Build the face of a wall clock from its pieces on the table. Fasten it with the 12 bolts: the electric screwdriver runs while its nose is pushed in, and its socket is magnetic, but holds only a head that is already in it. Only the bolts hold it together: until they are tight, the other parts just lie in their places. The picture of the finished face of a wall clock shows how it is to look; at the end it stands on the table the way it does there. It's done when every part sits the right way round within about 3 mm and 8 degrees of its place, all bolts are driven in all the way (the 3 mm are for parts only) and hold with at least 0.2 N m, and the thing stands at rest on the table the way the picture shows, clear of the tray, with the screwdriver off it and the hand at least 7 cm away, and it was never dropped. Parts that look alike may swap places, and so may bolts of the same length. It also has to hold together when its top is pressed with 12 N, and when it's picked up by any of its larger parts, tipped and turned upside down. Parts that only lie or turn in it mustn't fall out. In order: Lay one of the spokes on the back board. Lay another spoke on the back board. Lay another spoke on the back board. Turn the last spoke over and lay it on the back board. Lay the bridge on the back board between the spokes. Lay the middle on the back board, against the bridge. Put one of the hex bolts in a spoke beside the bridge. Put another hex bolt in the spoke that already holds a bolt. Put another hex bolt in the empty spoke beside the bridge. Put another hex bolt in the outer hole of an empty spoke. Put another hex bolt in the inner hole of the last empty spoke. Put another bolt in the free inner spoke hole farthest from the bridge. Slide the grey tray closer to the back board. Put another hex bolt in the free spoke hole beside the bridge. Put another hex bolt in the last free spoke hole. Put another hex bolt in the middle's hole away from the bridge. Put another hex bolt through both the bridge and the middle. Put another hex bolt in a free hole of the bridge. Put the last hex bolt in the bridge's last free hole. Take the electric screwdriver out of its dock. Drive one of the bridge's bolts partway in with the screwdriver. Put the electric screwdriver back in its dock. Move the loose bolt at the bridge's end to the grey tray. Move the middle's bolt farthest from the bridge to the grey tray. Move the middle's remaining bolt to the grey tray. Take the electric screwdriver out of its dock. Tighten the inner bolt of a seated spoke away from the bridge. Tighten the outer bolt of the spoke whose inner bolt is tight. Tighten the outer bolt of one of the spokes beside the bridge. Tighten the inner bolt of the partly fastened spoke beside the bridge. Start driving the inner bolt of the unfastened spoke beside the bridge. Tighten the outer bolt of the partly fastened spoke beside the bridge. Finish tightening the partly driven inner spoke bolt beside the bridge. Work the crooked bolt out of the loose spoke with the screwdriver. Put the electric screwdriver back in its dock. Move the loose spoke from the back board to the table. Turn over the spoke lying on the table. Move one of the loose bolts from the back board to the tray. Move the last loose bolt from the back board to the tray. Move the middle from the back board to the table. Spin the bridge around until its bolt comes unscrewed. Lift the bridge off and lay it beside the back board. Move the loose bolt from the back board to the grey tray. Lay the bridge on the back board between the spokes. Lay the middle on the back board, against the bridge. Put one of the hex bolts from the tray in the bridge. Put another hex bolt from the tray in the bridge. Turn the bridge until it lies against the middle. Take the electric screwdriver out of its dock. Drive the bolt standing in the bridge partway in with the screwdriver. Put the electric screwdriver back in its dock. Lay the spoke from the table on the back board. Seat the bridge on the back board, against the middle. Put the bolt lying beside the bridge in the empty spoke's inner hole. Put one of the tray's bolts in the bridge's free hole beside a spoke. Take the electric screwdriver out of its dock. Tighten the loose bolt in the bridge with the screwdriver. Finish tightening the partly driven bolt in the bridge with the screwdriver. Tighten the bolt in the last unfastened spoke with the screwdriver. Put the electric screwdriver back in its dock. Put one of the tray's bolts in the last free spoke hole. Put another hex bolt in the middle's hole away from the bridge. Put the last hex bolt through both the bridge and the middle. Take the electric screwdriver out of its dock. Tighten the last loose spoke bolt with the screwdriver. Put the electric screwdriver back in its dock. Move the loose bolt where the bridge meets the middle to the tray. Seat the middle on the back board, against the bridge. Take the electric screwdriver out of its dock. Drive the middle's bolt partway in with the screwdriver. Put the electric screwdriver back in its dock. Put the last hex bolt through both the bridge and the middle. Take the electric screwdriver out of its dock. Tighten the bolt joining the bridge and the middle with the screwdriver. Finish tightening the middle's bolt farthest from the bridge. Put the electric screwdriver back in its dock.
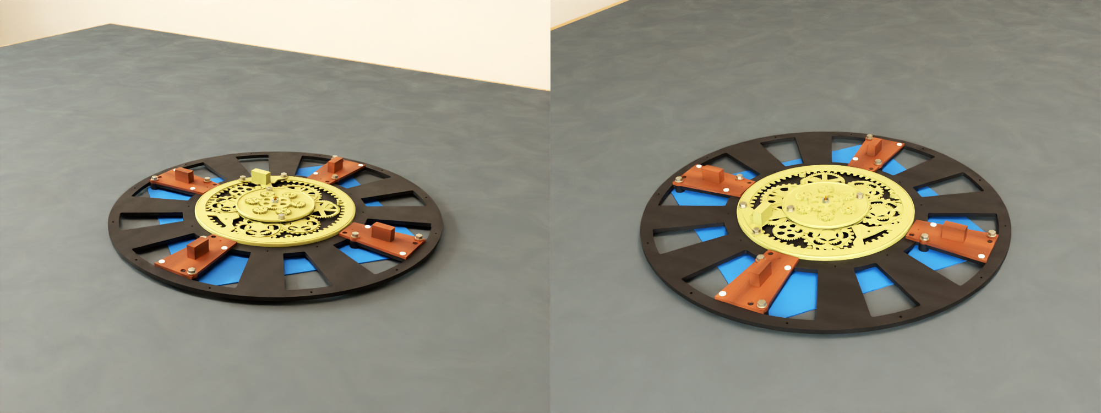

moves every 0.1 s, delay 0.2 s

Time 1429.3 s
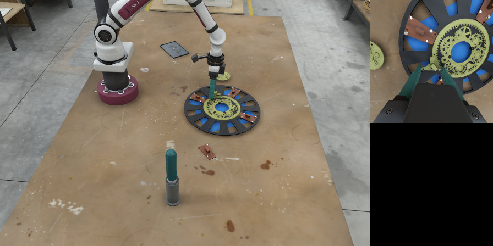C543 R532695502500599490480490402051

hold
hold
hold
hold
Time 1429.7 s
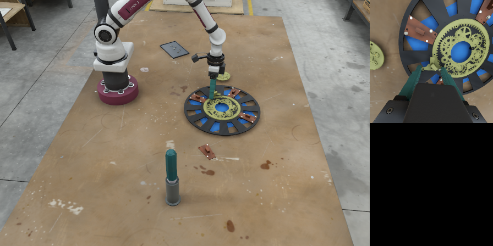C543 R532695502500600490480490402051

hold
hold
hold
hold
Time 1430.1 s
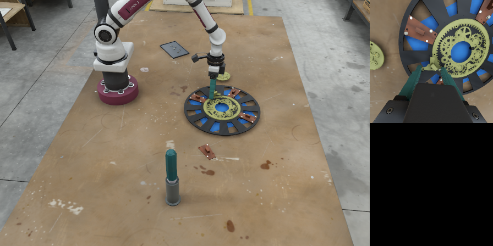C543 R532695502500600490480490402051

hold
hold
hold
hold
